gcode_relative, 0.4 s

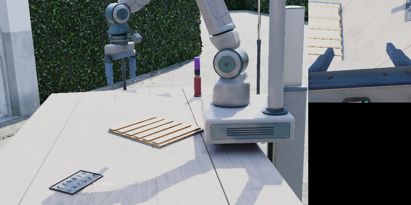R 460 140 278, 0 0 -100, 55 83 0, 110. Base. Camera 241 1649 574, 7 -97 -25, -100 -6 -4

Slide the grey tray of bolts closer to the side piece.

G91 G1 X9.2 Y42.8 Z-9.5 A-0.2 B0.1 C16.3 S110.0
